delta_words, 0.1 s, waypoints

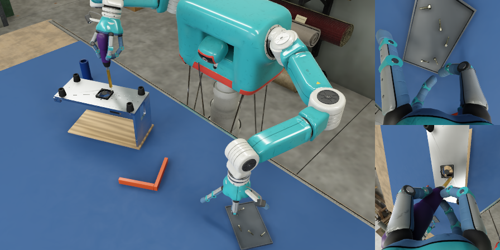R -264 599 1018, -18 91 -38, 92 29 28, 24, tips 0 -22 121, 16 0 118, 0 15 118, -20 0 120. L 143 865 617, 0 100 0, -13 0 -99, 9, tips 0 11 111, 94 0 110, 0 -11 111, -92 0 112. Base. Camera 910, 0 66 75, 100 -1 0

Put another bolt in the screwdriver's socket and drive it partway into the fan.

R right 1 down 1 tipaway 0 close 14t500526483i480489487m496484490r532490478 L up 1 away 1 close 1t500500500i503500497m500501500r497500497 B500500500
